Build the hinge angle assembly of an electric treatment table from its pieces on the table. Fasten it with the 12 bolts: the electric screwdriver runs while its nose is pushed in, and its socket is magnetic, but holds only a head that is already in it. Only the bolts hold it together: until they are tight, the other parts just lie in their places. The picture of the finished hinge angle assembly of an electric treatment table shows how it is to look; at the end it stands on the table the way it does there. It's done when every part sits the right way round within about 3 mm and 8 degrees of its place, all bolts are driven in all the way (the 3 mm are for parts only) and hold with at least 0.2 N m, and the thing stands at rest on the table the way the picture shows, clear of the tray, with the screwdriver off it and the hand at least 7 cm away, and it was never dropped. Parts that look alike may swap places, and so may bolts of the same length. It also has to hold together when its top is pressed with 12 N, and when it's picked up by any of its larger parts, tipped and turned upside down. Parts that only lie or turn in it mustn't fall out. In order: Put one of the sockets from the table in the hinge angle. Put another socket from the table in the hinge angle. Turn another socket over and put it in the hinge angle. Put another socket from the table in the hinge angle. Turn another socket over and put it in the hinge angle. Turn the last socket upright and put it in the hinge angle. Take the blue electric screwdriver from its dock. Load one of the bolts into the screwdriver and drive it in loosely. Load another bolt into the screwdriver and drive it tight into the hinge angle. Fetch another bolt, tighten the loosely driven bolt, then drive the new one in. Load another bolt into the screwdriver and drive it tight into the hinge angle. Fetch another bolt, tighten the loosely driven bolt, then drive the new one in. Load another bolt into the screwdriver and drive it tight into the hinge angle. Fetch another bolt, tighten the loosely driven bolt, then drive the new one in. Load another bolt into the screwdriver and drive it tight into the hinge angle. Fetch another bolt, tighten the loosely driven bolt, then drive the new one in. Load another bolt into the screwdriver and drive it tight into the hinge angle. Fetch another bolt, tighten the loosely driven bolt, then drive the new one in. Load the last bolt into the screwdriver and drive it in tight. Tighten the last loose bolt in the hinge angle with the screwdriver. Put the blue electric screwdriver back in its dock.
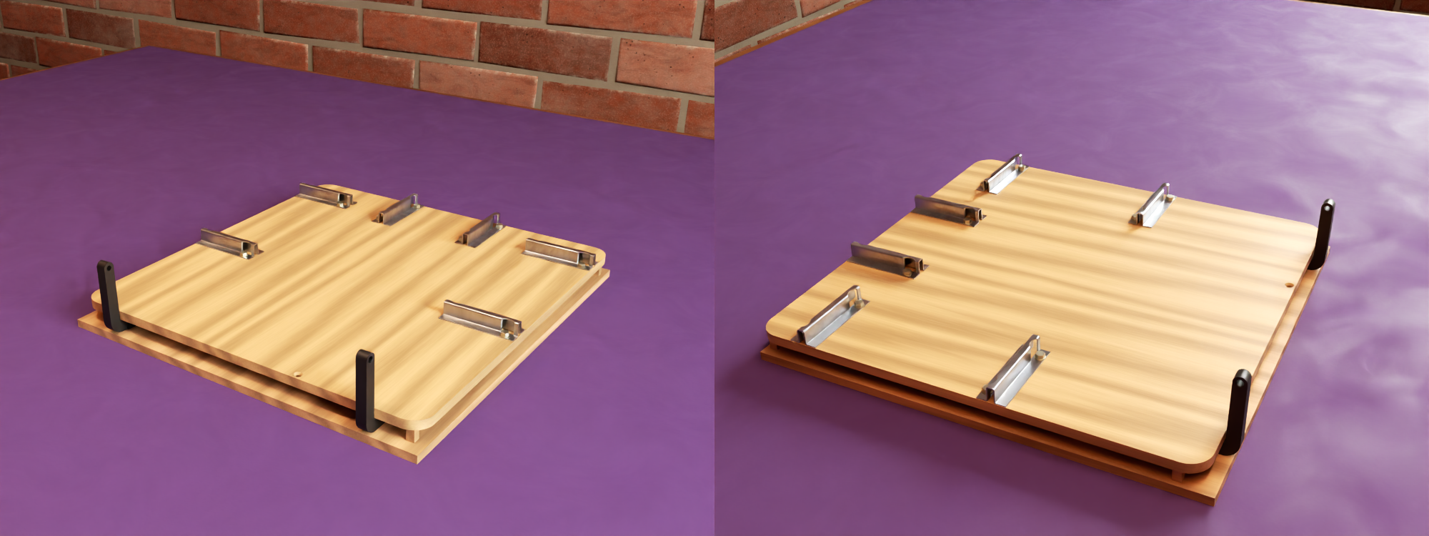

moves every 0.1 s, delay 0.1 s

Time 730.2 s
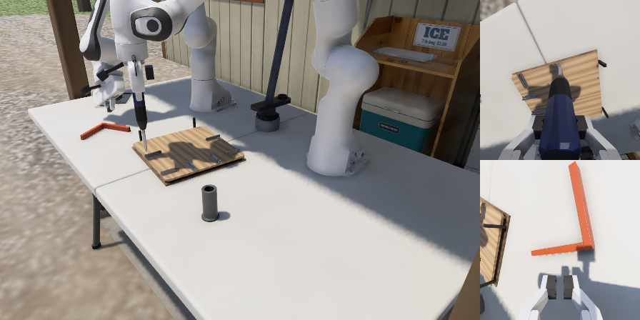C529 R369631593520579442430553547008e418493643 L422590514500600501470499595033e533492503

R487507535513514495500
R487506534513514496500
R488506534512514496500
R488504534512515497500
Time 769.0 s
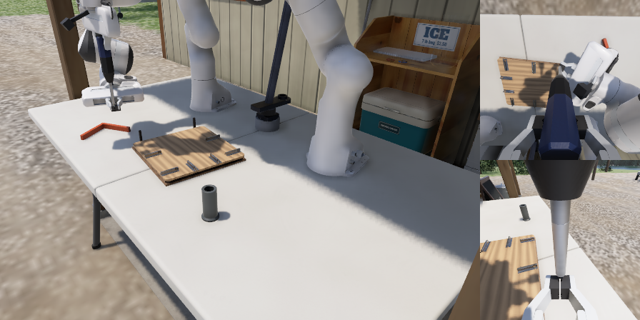C529 R396604531529525408405500470002e426492625 L397556531499600500436499576033e515506509

hold
hold
hold
hold
L499500500
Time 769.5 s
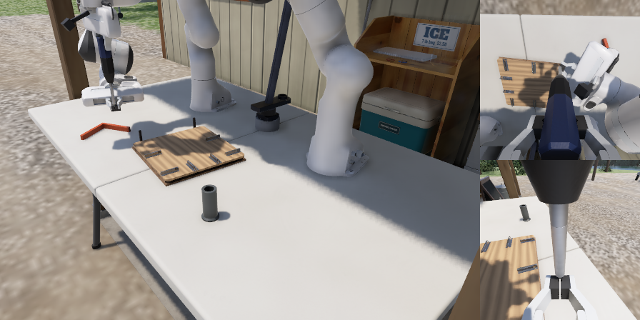C529 R396604531529525407405500470002e426492625 L397557531499600501436499576033e516506509

hold
hold
L500500500
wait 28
R500500500500500500514
R500500500500500500510
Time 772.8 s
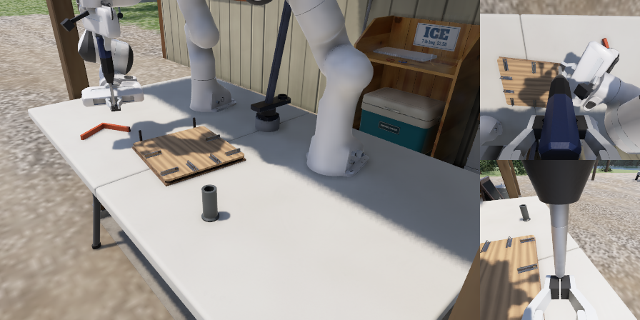C529 R396604531529525407405500470002e426492625 L397557531499600501436499576033e515506509

hold
hold
hold
hold
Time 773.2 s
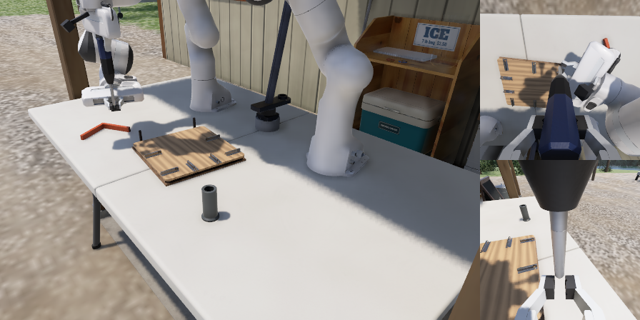C529 R396604531529525407405500470012e426492625 L397557531500600500436500576033e515506509

hold
hold
R500500501
R498498505
R496496512500501500497 L500498500
